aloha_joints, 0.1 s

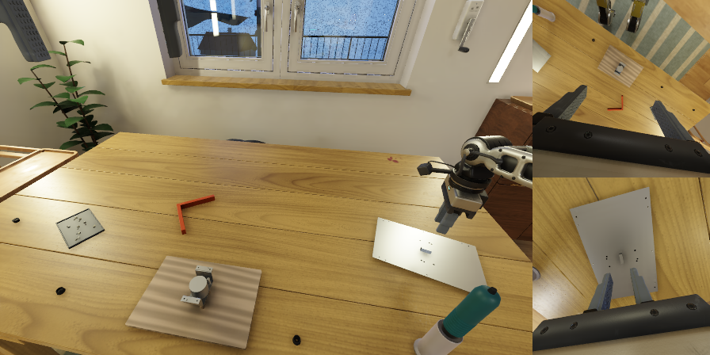R joints 73 66 -83 62 -92 80 -59, 463 -526 120, -1 0 -100, 81 -58 -1, 30. L joints 132 22 -89 75 -54 115 -117, 392 93 534, 0 -1 -100, -1 100 -1, 110. Torso joints 424. Base. Head -9 35. Camera 127 -14 554, 81 -13 -57, -16 -99 0
[2.311, 0.380, -1.546, 1.312, -0.934, 2.003, -2.049, 1.00, 1.278, 1.150, -1.443, 1.085, -1.609, 1.398, -1.024, 0.28, 0.424, 0.000, 0.000, 0.000, -0.162, 0.612]

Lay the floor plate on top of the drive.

[2.311, 0.379, -1.546, 1.311, -0.935, 2.003, -2.049, 1.00, 1.225, 1.133, -1.448, 1.060, -1.603, 1.331, -1.024, 0.28, 0.424, 0.000, 0.000, 0.000, -0.162, 0.612]
